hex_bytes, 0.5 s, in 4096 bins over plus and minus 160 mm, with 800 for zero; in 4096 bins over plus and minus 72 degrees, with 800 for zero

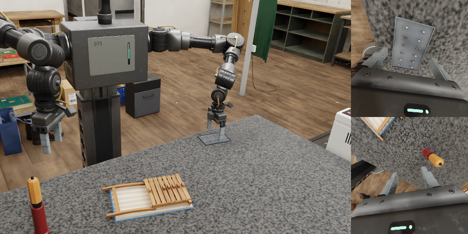R -360 548 879, 0 100 1, -16 1 -99, 62. L 239 786 1442, 0 100 0, 39 0 -92, 110. Base. Camera 829, 2 44 90, 100 -5 0

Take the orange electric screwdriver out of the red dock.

754B5B8567FE801805707800800800800800800008800800800
